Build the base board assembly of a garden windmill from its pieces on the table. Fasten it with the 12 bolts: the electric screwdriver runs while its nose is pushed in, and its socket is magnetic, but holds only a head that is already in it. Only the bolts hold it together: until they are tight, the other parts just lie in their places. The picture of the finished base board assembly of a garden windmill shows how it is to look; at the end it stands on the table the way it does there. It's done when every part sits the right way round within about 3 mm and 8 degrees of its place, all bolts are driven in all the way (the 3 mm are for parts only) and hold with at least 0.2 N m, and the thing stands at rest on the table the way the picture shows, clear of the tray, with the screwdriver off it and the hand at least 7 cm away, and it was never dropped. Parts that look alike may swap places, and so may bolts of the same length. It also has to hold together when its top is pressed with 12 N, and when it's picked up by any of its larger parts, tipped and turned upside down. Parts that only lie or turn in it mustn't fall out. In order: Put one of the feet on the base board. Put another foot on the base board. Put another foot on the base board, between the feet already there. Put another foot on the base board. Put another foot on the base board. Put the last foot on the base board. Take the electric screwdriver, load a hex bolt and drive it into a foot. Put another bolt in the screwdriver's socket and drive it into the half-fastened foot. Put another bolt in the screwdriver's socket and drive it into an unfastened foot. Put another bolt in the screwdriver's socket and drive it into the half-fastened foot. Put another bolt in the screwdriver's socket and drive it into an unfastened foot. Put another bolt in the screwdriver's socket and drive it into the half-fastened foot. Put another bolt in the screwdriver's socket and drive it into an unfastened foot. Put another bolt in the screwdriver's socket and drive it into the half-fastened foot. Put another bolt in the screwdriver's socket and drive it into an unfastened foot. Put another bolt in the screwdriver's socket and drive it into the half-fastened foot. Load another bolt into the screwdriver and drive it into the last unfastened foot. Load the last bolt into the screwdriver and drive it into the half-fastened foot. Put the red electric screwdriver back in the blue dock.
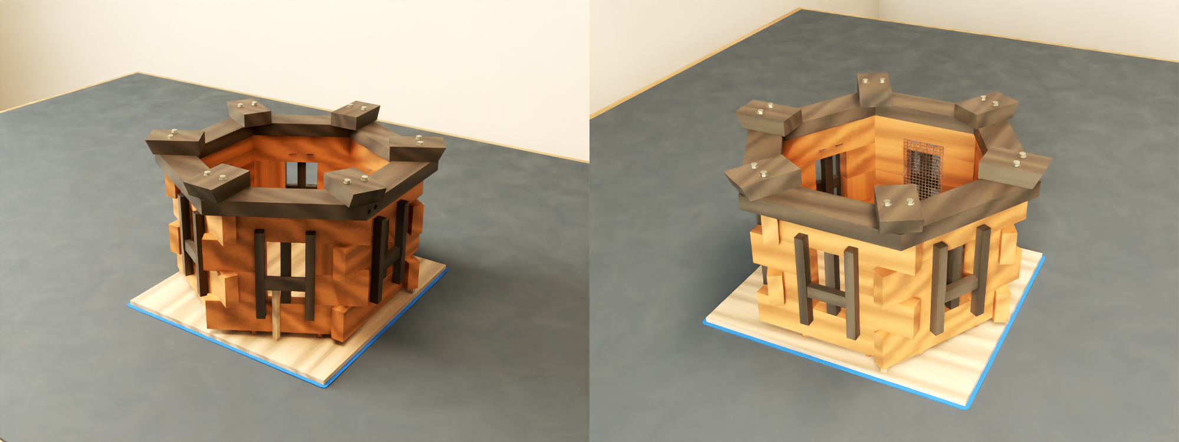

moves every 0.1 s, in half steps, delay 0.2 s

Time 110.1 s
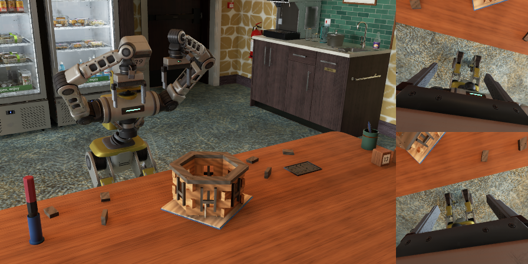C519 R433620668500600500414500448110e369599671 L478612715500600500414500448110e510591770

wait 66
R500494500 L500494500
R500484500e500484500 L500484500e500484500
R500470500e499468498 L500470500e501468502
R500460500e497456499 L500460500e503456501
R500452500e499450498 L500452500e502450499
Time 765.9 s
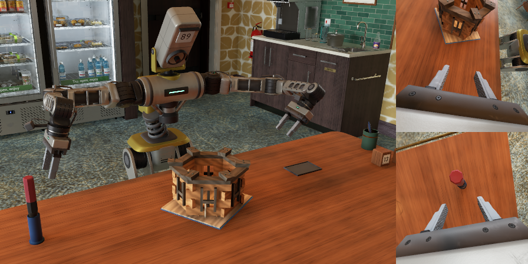C519 R383646560474595484448500585070e369605634 L591649672438574475452489587060e592618749

hold
hold
hold
hold
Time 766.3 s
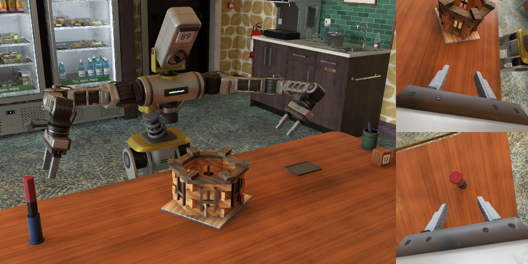C519 R383646560474595484448500585070e369605634 L591649672438574475452489587060e592618749

done
